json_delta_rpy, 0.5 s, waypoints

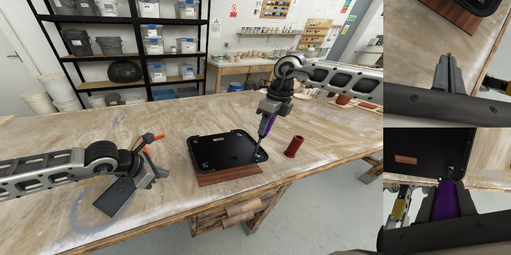R 392 -408 209, 0 1 -100, 26 -96 -1, 29. L 414 -38 100, 17 -61 -78, -97 -26 0, 2. Base. Head -20 35. Camera 122 -30 486, 77 -28 -57, -34 -94 0

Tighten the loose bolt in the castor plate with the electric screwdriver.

{"right": {"position": {"x": -0.2, "y": 0.3, "z": 10.9}, "rotation": {"roll": -0.1, "pitch": 0.1, "yaw": -0.1}, "grip": 0.00}, "left": {"position": {"x": 0.3, "y": -0.3, "z": -0.3}, "grip": 0.00}, "base": {"forward": 0.0, "left": -0.1, "turn_left": 0.0}, "head": {"pan": 0.1, "tilt": 0.0}}
